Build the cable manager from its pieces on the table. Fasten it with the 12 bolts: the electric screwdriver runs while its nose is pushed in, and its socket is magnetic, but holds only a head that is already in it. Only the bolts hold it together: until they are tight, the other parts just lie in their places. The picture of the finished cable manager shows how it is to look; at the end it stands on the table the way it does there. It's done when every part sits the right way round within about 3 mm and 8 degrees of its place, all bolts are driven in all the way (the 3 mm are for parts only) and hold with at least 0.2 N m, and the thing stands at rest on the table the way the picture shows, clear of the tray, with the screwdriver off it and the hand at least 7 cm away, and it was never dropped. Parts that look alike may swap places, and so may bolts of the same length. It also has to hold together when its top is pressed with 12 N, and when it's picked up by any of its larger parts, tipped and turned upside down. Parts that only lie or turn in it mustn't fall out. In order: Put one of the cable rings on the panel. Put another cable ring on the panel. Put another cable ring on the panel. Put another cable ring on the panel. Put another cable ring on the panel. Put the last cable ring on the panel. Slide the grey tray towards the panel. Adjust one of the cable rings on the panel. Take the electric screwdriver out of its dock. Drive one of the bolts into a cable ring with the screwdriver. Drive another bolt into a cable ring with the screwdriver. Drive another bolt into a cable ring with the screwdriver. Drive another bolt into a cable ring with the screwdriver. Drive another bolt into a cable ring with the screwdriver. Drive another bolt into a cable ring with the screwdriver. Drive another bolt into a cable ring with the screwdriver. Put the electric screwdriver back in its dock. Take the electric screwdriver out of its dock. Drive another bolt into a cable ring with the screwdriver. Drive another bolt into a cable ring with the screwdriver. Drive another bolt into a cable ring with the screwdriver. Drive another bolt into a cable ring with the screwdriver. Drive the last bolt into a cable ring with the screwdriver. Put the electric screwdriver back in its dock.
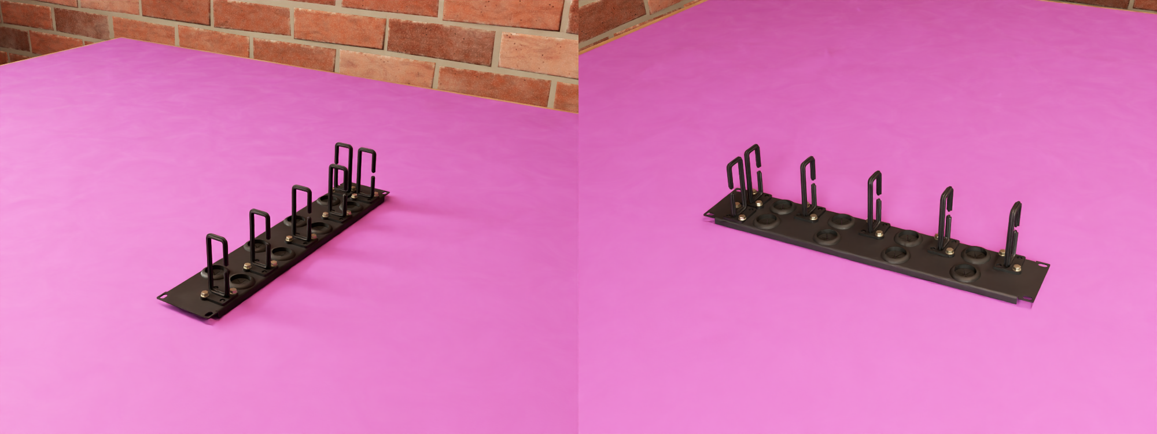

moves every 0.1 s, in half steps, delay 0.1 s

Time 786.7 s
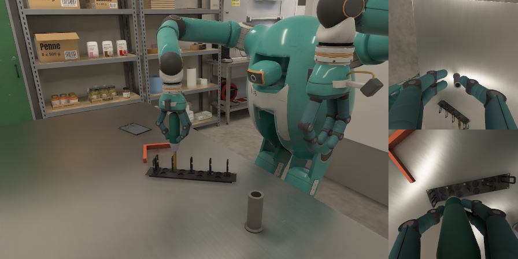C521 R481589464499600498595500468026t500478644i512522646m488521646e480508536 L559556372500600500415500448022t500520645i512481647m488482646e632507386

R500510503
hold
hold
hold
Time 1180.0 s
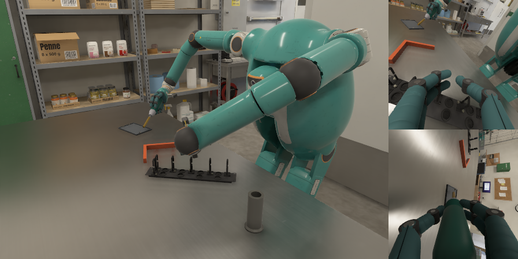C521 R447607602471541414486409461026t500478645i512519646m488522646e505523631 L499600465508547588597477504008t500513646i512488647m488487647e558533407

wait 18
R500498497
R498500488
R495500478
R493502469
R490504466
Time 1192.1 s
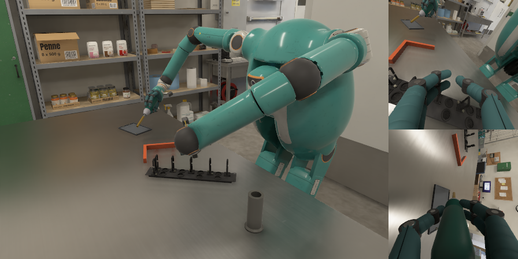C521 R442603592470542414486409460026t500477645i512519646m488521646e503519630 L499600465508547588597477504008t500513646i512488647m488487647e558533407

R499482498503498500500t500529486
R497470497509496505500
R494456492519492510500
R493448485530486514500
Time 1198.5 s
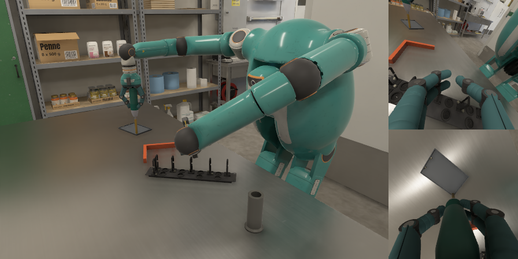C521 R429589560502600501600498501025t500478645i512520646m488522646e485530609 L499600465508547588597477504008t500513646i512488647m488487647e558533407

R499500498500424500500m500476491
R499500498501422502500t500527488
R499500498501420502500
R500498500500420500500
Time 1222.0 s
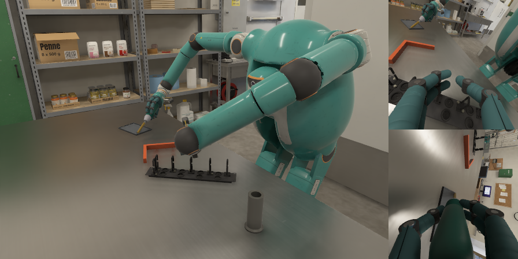C521 R443610589472543415500411455025t500477645i512519646m488521646e505526632 L499600465508547588597477504008t500513646i512488647m488487647e558533406

R502500496509488524500
R501498494496506485500
R499496493484522456500
R499496493479530440500
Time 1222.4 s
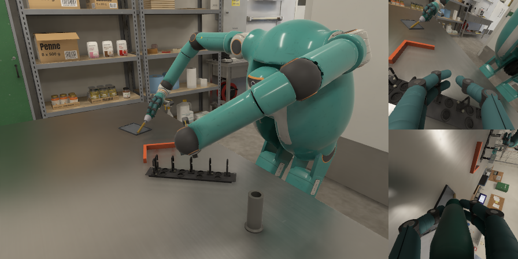C521 R443611589472544415511413452025t500478645i512519646m488521646e505526632 L499600465508547588597477504008t500513646i512488647m488487647e558533406

R498496494477532434500
R496498495477532434500e491502492
R496498495476530437500
R496498495477530441500
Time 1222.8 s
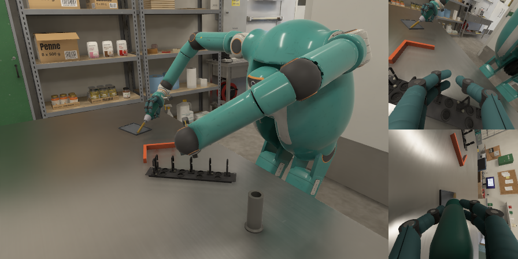C521 R443610588472542414460413470025t500478645i512519646m488521646e504525631 L499599465508547588597477504008t500513646i512488647m488487647e558533407

R499506498487518462500
R497502500500498500500
R497502500514482533500
R500502500520474553500
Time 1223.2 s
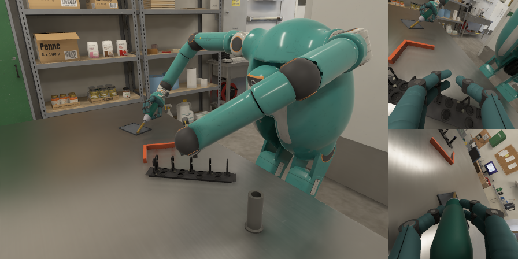C521 R442610588472541413442420481025t500478645i512519646m488521646e504527631 L499600465508547588597477504008t500513646i512488647m488487647e558533407

R503502500524468563500i500483494
R504504499526466569500
R503502500526466569500
R503502500526466566500
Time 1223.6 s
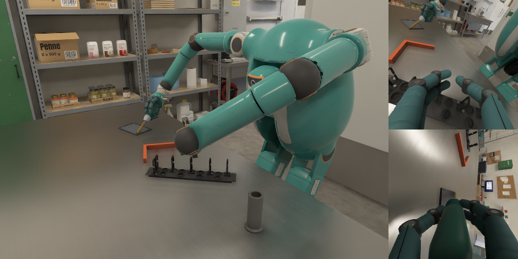C521 R442611589471543414495410457025t500477645i512519646m488521646e505527632 L499600465508547588597477504008t500513646i512488647m488487647e558533407

R501500502526470559500
R501496504520476546500
R498492504
R497484505498504491500
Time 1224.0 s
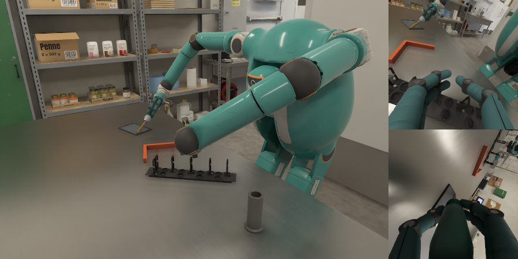C521 R443611589471545415535422447025t500478645i512519646m488521646e506526632 L499600465508547588597477504008t500513646i512488647m488487647e558533407

R496476508488518466500
R498468510481526448500
R499468508479528443500
R498472507483524452500
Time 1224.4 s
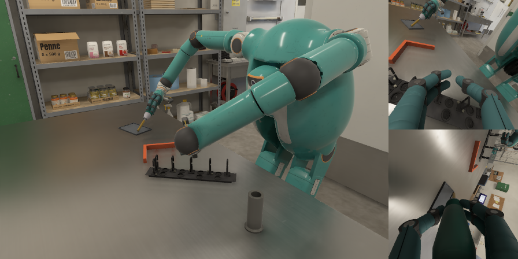C521 R442606591472544415508412452025t500478645i512519646m488522646e505522632 L499600465508547588597477504008t500513646i512488647m488487647e558533407

R499482506489516468500
R500490503493508485500
hold
hold
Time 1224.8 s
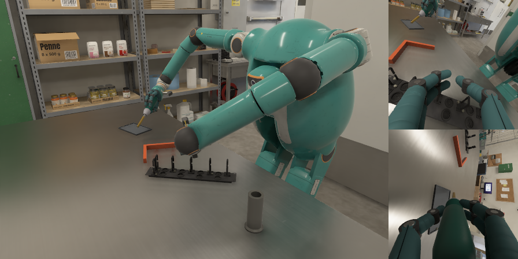C521 R442603592472543414485410459025t500478645i512519646m488522646e506520632 L499600465508547588597477504008t500513646i512488647m488487647e558533407

hold
hold
hold
hold
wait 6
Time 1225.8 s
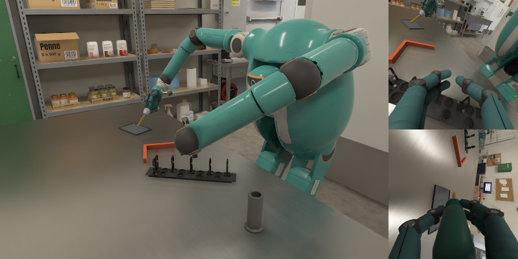C521 R442603592472543414485410460025t500478645i512519646m488522646e506520632 L499600465508547588597477504008t500513646i512488647m488487647e558533407

hold
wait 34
R502498496499498498500
R503498487497496497500
R507496471495494494500
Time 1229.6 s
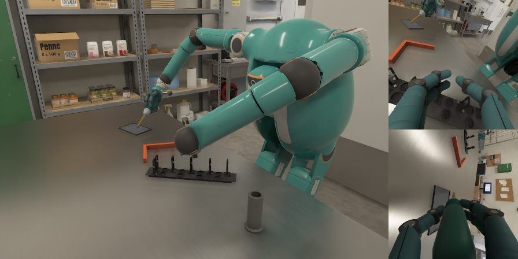C521 R442603591473543414485410460025t500478645i512519646m488522646e505520632 L499600465508547588597477504008t500513646i512488647m488487647e558533407

R513494453493490488500
R517492439490486485500
R519492432487484485500
R523490427489482483500
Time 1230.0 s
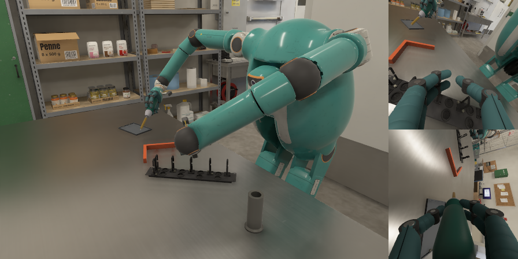C521 R445602580484539409480409464025t500478645i512519646m488522646e504522631 L499600465508547588597477504008t500513646i512488647m488487647e558533407

R527486426489480483500
R528484427490480485500e483508486
R530486429492480484500
R530482429493480485500
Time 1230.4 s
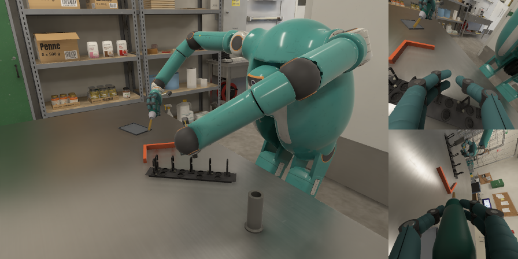C521 R452598562504532405473409468025t500478645i512519646m488522646e500525628 L499600465508547588597477504008t500513646i512488647m488487647e558533407

R531484431493478485500
R531480433493478488500
R533478434495478488500
R535474432495476488500
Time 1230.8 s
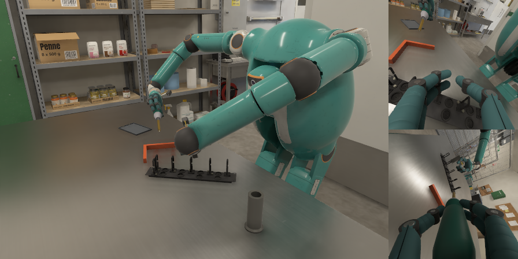C521 R459595547522526406469411467025t500478645i512519646m488522646e497528625 L499600465508547588597477504008t500513646i512488647m488487647e558533407

R535476432497476490500
R539476431498476491500
R541474433498474491500
R542472437499474493500
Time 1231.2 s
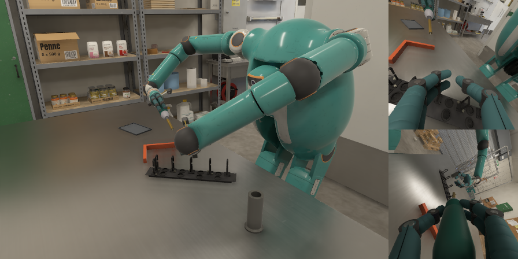C521 R467590535539523411469412464025t500478645i512519646m488522646e494530621 L499600465508547588597477504008t500513646i512488647m488487647e558533407

R543472439501474494500
R544472438502472496500
R546474436503472497500
R544474438504472499500
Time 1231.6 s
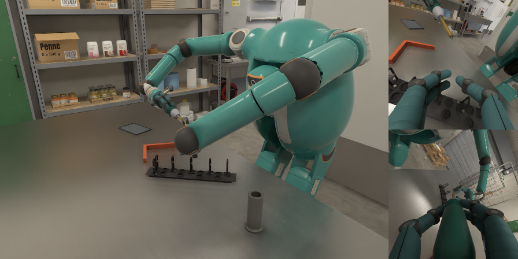C521 R477584521557522421473414457025t500478645i512519646m488522646e489533615 L499600465508547588597477504008t500513646i512488647m488487647e558533407

R546472439506470501500
R547470441507470502500
R548468442508470504500
R551470442508468506500
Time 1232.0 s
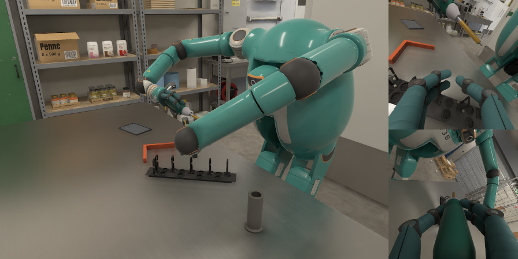C521 R489578507575526439486416447025t500478645i512519646m488522646e481534602 L499600465508547588597477504008t500513646i512488647m488487647e558533407

R553474441509468511500e468488430
R553476441511468514500
R553474441511466517500
R554476443512466521500
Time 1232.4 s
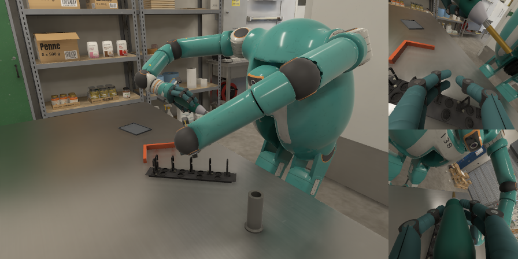C521 R499573496583536458505420441025t500478645i512519646m488522646e476532591 L499600465508547588597477504008t500513646i512488647m488487647e558533407

R554472440512466527500
R557472440511466532500
R558476442512468537500
R555482444512470540500
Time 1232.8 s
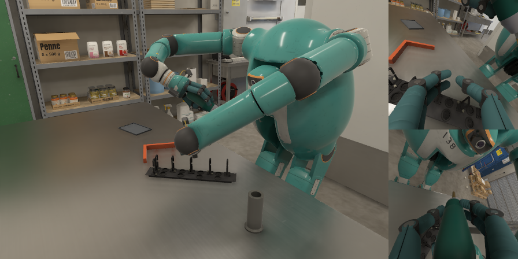C521 R513568483579559487541432440025t500478645i512519646m488522646e472523565 L499600465508547588597477504008t500513646i512488647m488487647e558533407

R551486445509472542500
R545490450506474545500
R543492452504476546500
R539496453503480547500
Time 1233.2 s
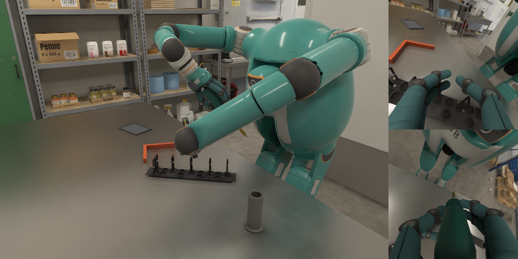C521 R521567474560580503569451447025t500478645i512519646m488522646e474514548 L499600465508547588597477504008t500513646i512488647m488487647e558533407

R536498452500482547500
R533500455497482547500
R533502455495482548500
R530506457494484546500
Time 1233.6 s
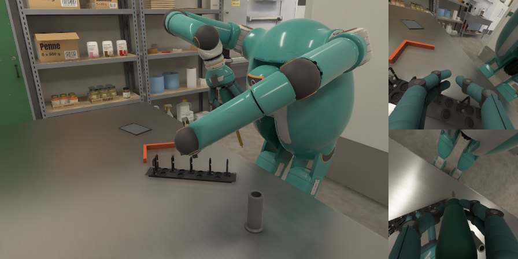C521 R529568462523597510590483460025t500478645i512519646m488522646e486499525 L499600465508547588597477504008t500513646i512488647m488487647e558533407

R524514462490486542500
R516526472491490533500
R510538481495492522500m500476491
R502546490497496513500i500482493
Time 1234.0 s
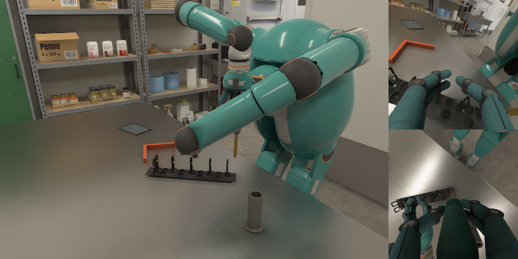C521 R532573456499600506594503467025t500478645i512519646m488522646e494494515 L499600465508547588597477504008t500513646i512488647m488487647e558533407

R496548498
R494542502
R493534504
R494520502
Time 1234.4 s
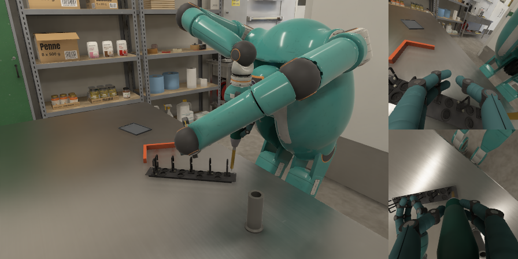C521 R531583456495600505595506468025t500478645i512519646m488522646e496498512 L499600465508547588597477504008t500513646i512488647m488487647e558533407

R497508500m500476490
R500502500
hold
hold
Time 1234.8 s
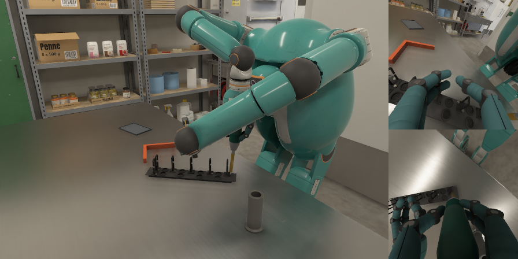C521 R531585456495600505595506468025t500478645i512519646m488522646e495500512 L499600465508547588597477504008t500513646i512488647m488487647e558533407

hold
R500498500
hold
hold
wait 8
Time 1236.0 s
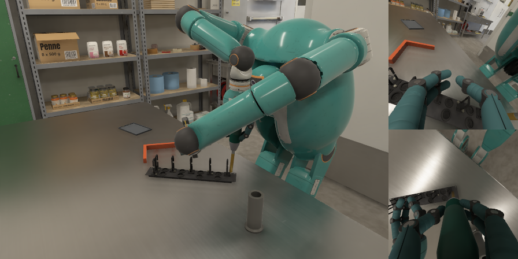C521 R531585456495600505595506468025t500478645i512519646m488522646e495500512 L499600465508547588597477504008t500513646i512488647m488487647e558533407

hold
hold
hold
hold
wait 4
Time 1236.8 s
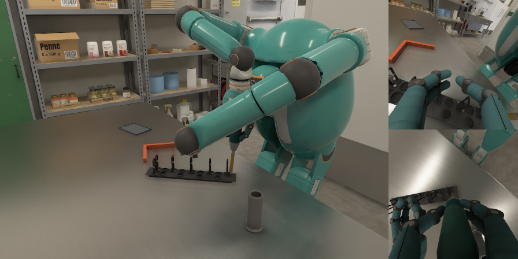C521 R531585456495600505595506468025t500478645i512519646m488522646e495500512 L499600465508547588597477504008t500513646i512488647m488487647e558533407

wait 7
Rt500526488
hold
hold
hold
hold
Rm500475490
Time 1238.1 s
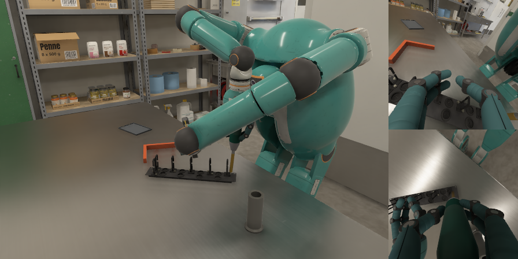C521 R531585456495600505595506468025t500478645i512519646m488522646e495500512 L499600465508547588597477504008t500513646i512488647m488487647e558533407

hold
hold
hold
hold
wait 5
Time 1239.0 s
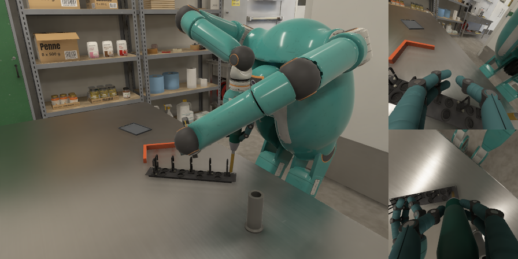C521 R531585456495600505595506468025t500478645i512519646m488522646e495500512 L499600465508547588597477504008t500513646i512488647m488487647e558533407

hold
hold
hold
hold
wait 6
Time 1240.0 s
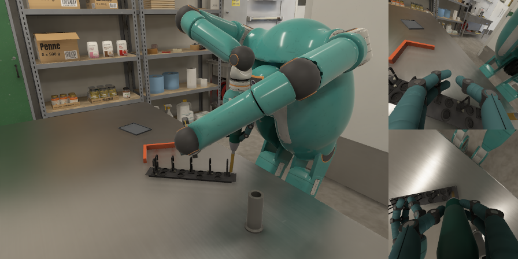C521 R531585456495600505595506468025t500478645i512519646m488522646e495500512 L499600465508547588597477504008t500513646i512488647m488487647e558533407

hold
Rm500475489
hold
hold
R498498501
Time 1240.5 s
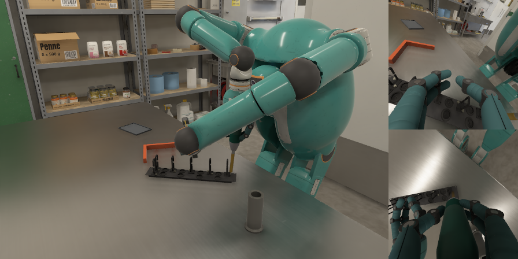C521 R531585456495600505595506468025t500478645i512519646m488522646e495500512 L499600465508547588597477504008t500513646i512488647m488487647e558533407

R497498500
R494500499
R494500499
R496500498
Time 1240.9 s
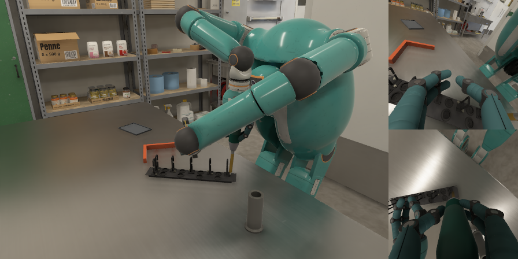C521 R530585456495600505595506468025t500478645i512519646m488522646e495500512 L499600465508547588597477504008t500513646i512488647m488487647e558533407

R499500498
R500500500
R500500500
R500500500
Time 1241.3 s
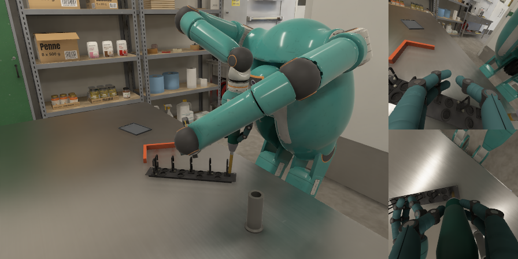C521 R529586456495600505595506468025t500478645i512519646m488522646e495501512 L499600465508547588597477504008t500513646i512488647m488487647e558533407

R500502500
R500502500
R500504500
hold
Rt500526489
hold
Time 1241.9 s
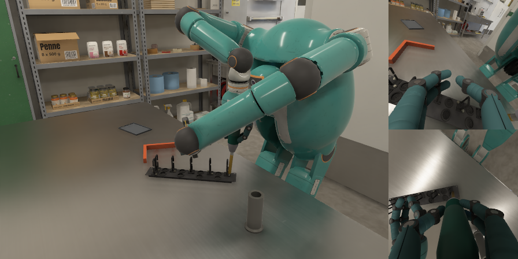C521 R529586455495600505595506468025t500478645i512519646m488522646e495501512 L499600465508547588597477504008t500513646i512488647m488487647e558533407

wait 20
R500498500
R500494500
R500494500
R500492500
